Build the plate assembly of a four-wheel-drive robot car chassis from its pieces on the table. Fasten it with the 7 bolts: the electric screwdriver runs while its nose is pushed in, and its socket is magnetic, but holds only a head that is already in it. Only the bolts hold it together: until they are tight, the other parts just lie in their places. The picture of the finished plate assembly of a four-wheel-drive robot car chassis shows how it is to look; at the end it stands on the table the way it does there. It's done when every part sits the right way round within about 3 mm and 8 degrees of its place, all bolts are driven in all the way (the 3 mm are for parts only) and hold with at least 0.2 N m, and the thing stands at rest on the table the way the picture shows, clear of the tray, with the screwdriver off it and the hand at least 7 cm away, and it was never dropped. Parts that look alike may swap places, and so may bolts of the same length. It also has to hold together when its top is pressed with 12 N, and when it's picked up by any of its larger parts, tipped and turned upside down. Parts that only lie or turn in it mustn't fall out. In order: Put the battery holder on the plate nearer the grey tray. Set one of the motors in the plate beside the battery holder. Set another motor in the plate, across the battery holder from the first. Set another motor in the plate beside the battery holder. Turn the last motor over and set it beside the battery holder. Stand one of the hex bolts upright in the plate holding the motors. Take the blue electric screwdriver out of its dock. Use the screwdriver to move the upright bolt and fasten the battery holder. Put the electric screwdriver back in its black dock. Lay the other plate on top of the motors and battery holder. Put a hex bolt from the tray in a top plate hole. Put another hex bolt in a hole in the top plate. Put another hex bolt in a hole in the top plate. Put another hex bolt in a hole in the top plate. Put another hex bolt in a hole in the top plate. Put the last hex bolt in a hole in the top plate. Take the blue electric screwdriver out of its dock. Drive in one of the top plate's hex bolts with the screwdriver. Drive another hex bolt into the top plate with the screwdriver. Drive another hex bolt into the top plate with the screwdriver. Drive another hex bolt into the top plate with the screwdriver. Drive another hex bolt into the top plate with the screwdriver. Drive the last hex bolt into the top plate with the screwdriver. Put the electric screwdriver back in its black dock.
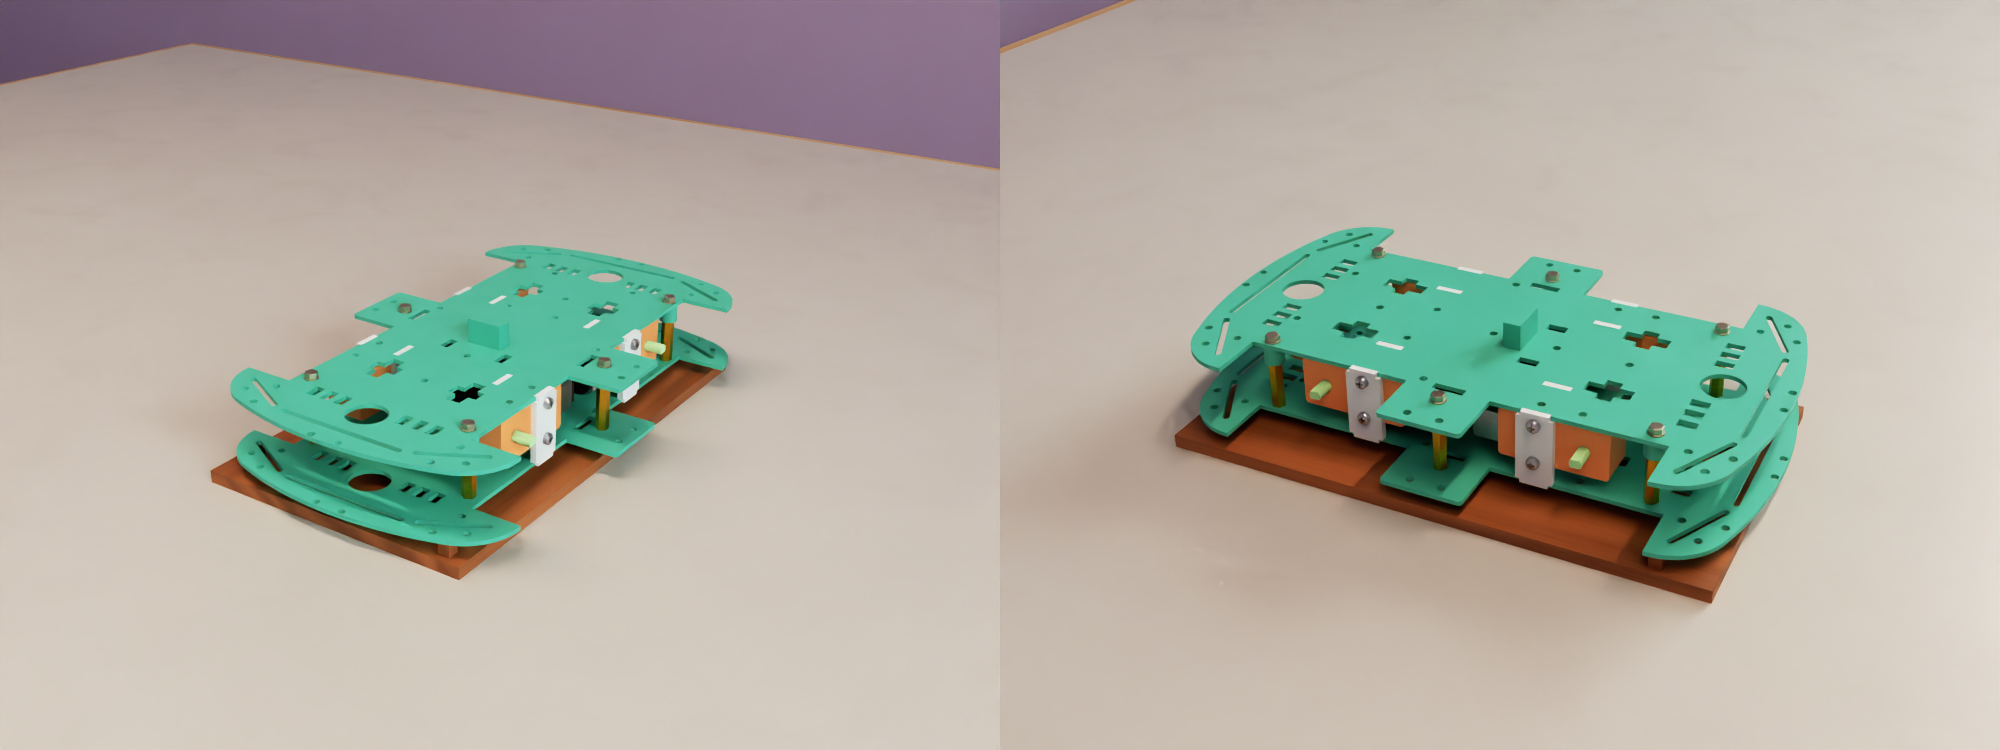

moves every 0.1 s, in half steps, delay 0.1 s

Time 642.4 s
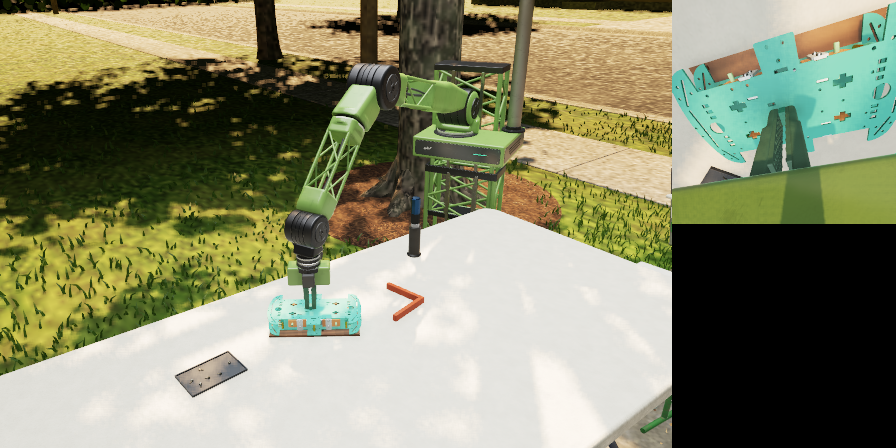C524 R481713573500600499600500499007e528574647

R500502500
hold
R500502503
hold
hold
R500502500
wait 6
R500502500500500500515
R500502500500500500503
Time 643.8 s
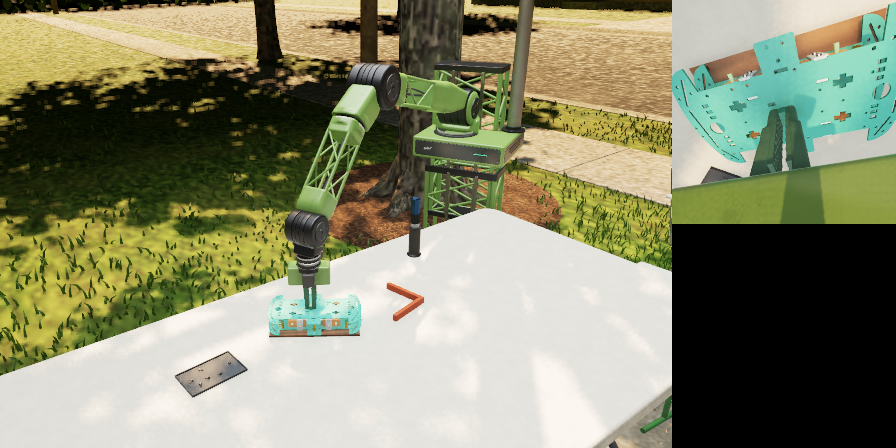C524 R481713574500600499600500499007e528574647

R500500500
hold
R497498500
hold
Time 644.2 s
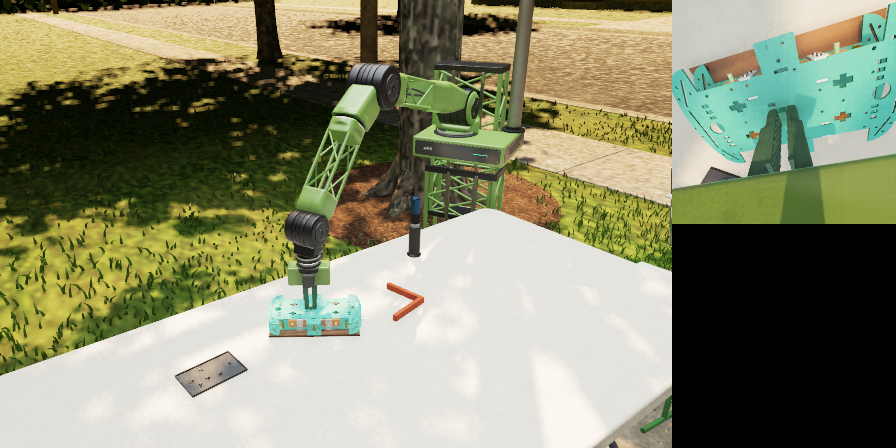C524 R481713574500600499600500499010e527574647

R497500500
R500500500
R503502500
hold
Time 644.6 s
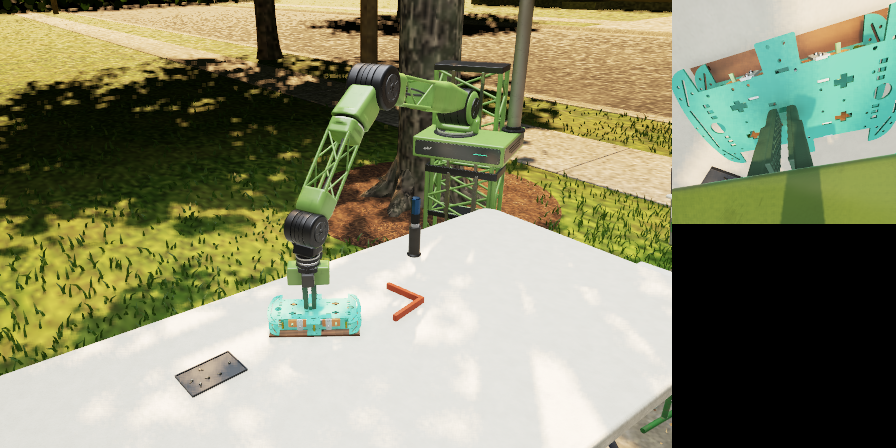C524 R481713574500600499600500499010e527574647

R501500498
R501500498
R504500498
hold
R498500499
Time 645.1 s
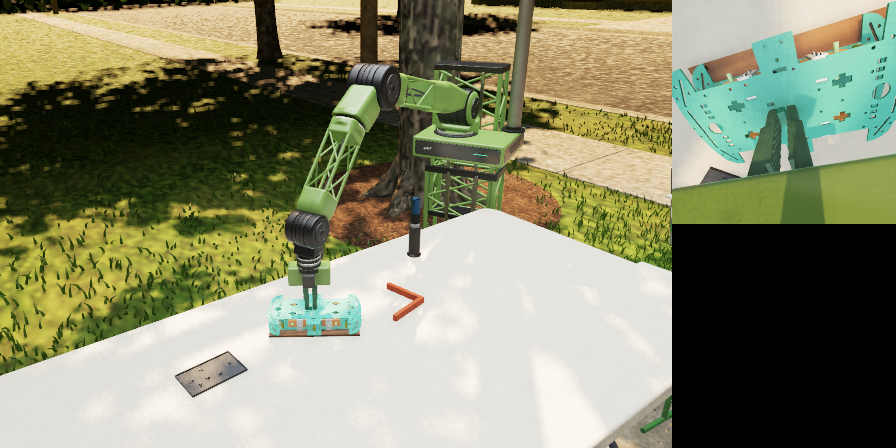C524 R481713573500600499600500499010e528574647

R496500502
R496500502
hold
R497500500
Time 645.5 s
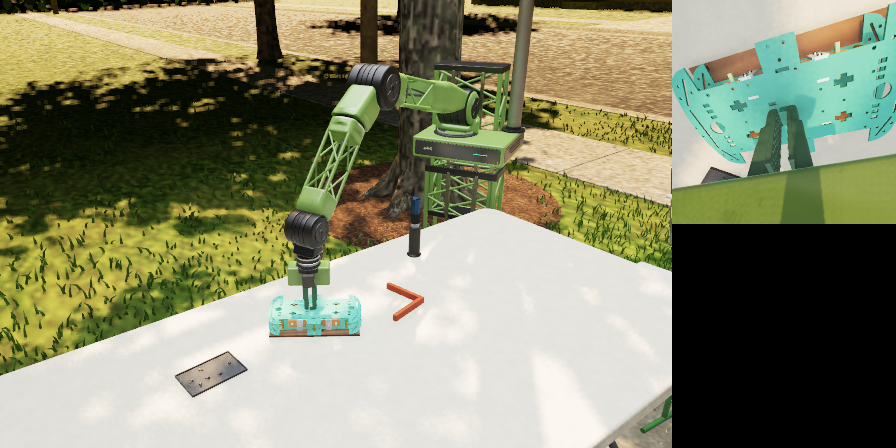C524 R481713573500600499600500499010e527574647

R500500500
R504500501
hold
hold
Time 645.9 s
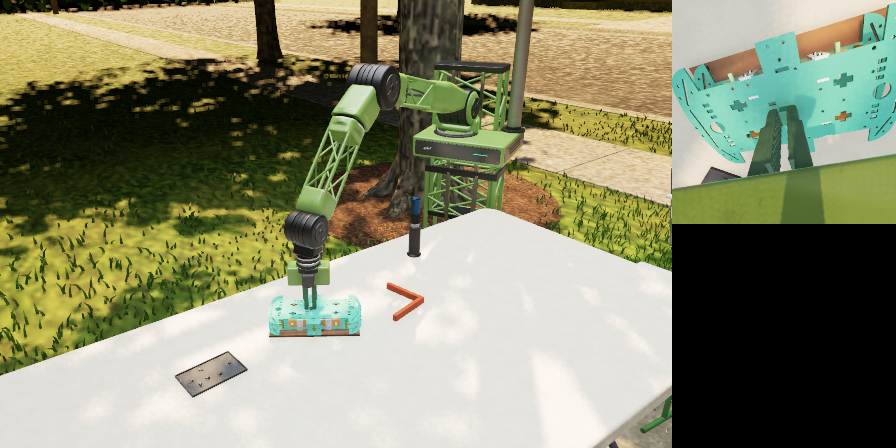C524 R481713574500600499600500499010e528574647

hold
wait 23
R497500500
hold
R497500500
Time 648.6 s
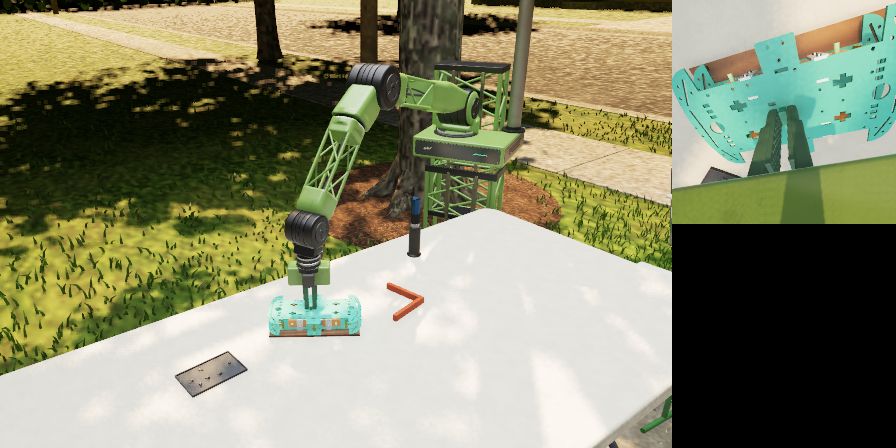C524 R481713574500600499600500499010e527574647

hold
R500500500
R503500500
hold
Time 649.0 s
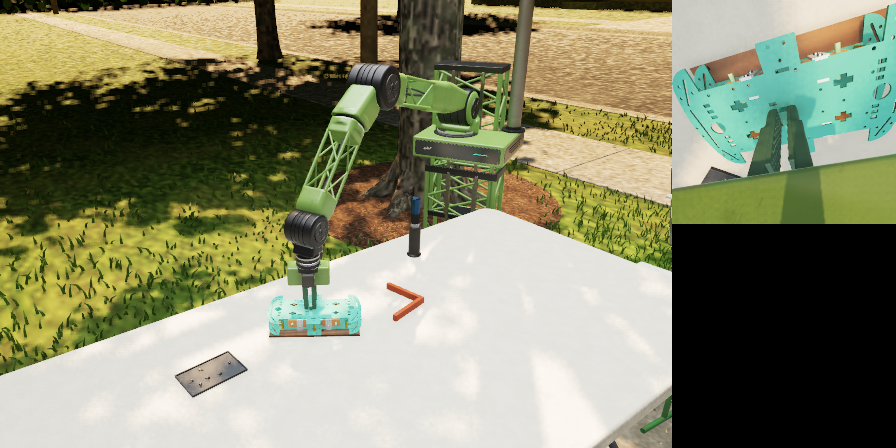C524 R481713574500600499600500499010e527574647

R503500500
R504500501
hold
R499500502
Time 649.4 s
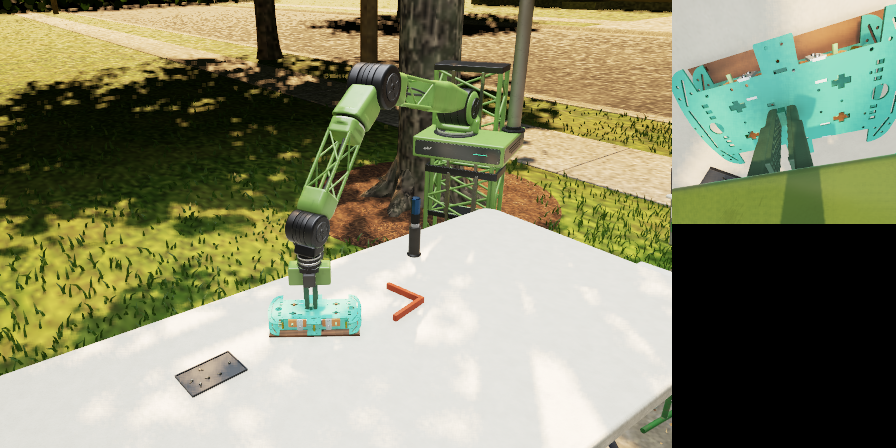C524 R481713574500600499600500499010e528573647

hold
R497500500
R496500499
hold
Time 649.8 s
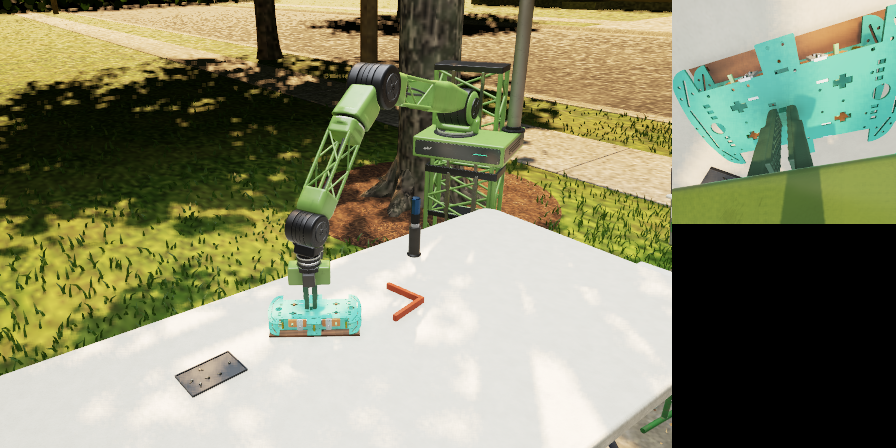C524 R481713574500600499600500499010e527574647

R498500499
R501500498
R503500500
R503500500
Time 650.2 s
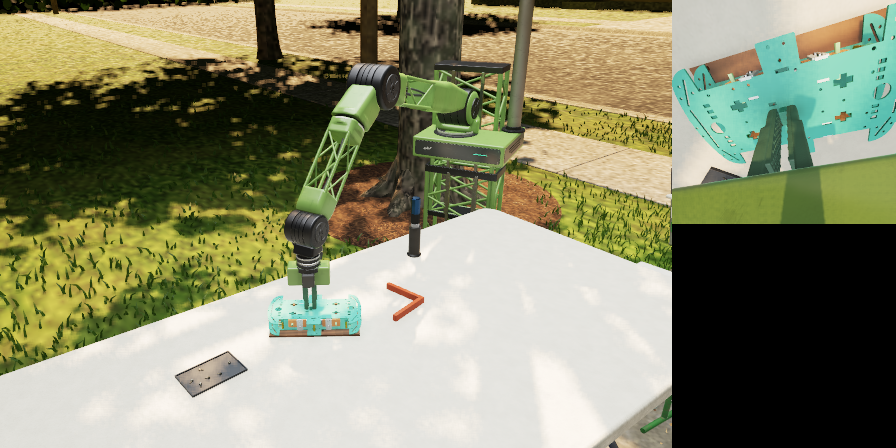C524 R481713574500600499600500499010e527574647

hold
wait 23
R500500500500500500503
R499500502
R499500502502500501490
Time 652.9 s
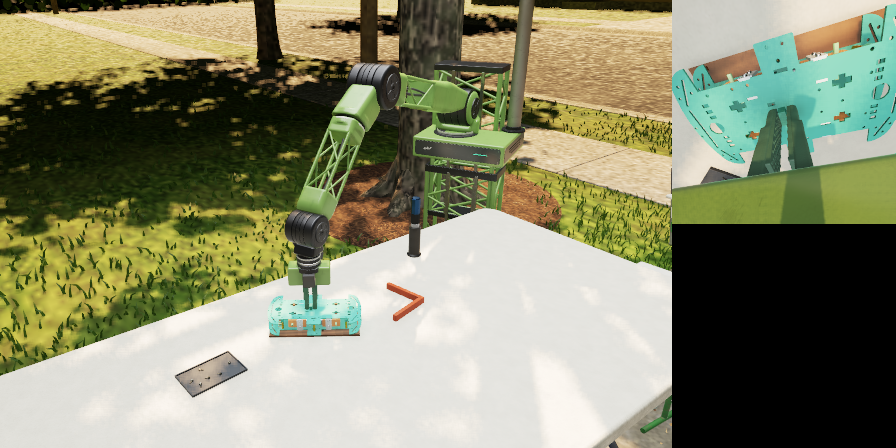C524 R481713574500600499600500499013e528573647

hold
hold
hold
hold
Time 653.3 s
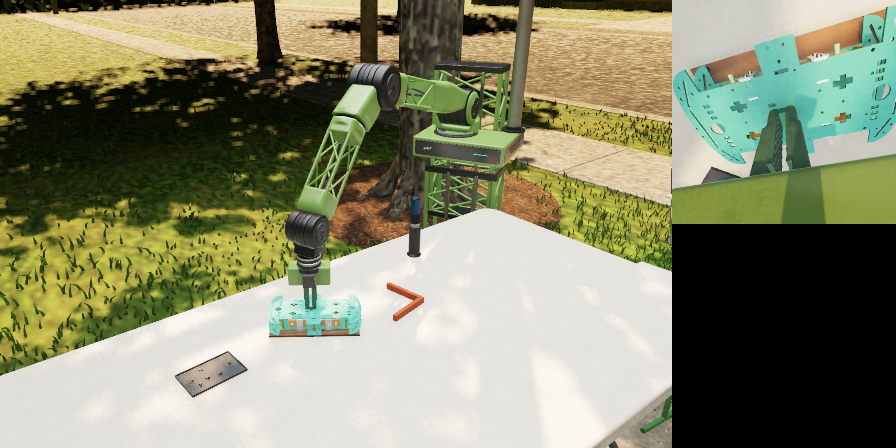C524 R481713574500600500600500499007e528574647

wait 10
R498496499
R498494499
R500492500
R500494500
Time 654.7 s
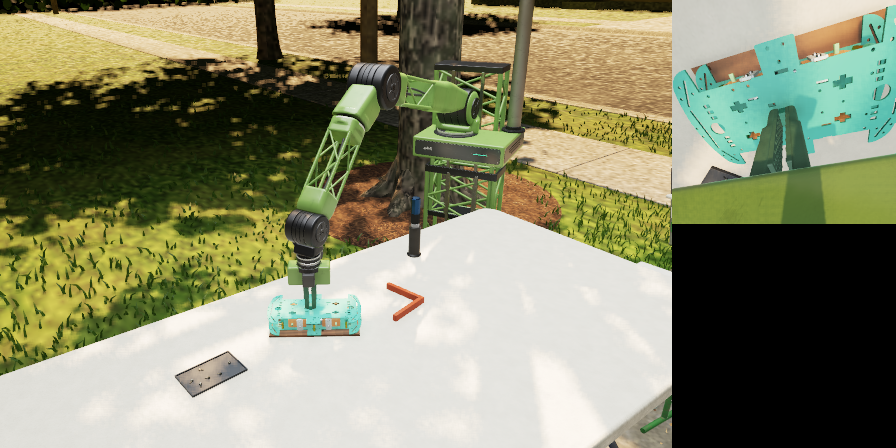C524 R481712574500600500600500499007e528573647

R500496500
hold
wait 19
R500502500501500498500
hold
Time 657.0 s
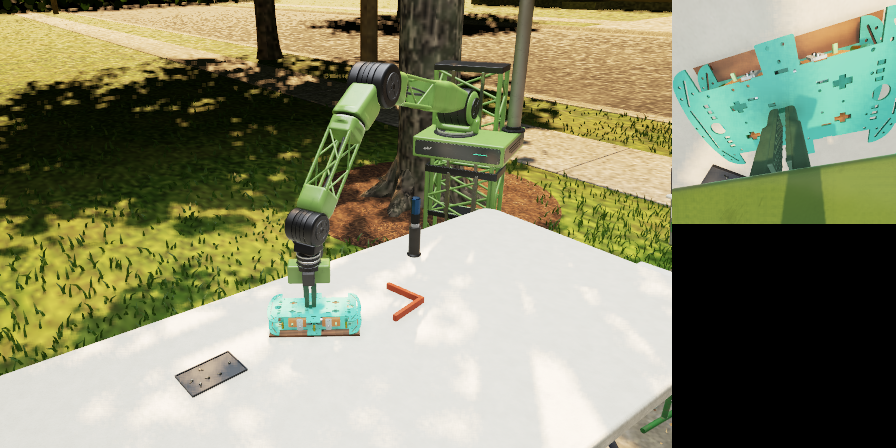C524 R481712574500600500600500499007e528573647

R500504500503500500500
R500504500
R501506498
R502506501
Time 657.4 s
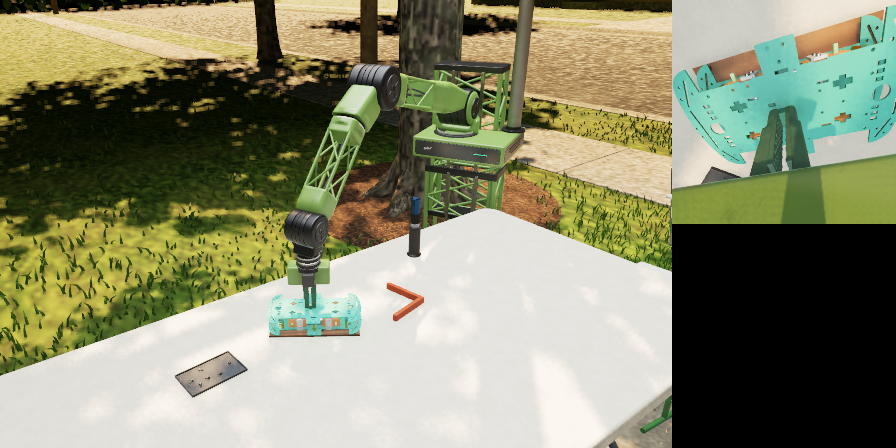C524 R481712574500600501600500499007e528574647

hold
R500502503
hold
R500502503
R500502503
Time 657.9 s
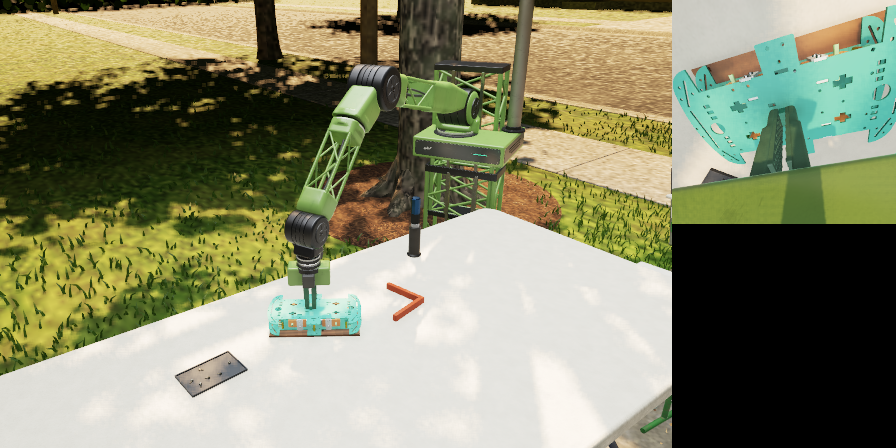C524 R481713574500600501600500499007e528574647

R500502503
hold
hold
R500502500
hold
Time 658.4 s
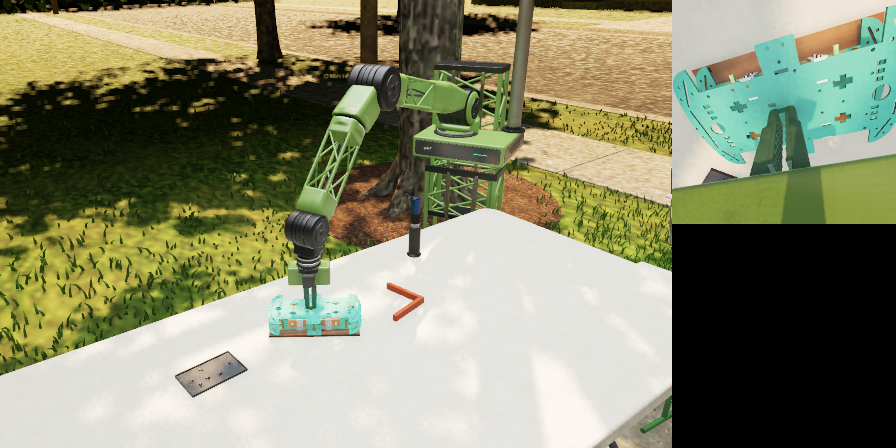C524 R481713574500600501600500499007e528574647

hold
R500502500
hold
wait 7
R500502500500500500514
